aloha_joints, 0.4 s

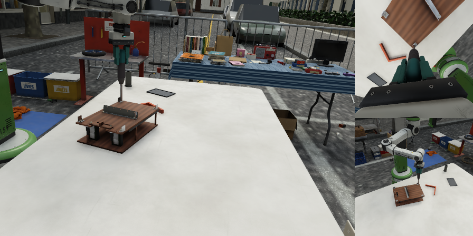R joints 78 80 -100 117 -103 86 88, 673 -116 1022, 0 0 -100, -74 -67 0, 32. Torso joints 549. Base. Camera 1051 -1332 1266, -9 93 -36, 99 13 7
[1.364, 1.397, -1.747, 2.040, -1.803, 1.496, 1.537, 0.34, 0.549, 0.000, 0.000, 0.000]

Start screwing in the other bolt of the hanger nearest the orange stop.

[1.364, 1.397, -1.747, 2.040, -1.803, 1.496, 1.536, 0.00, 0.549, 0.000, 0.000, 0.000]
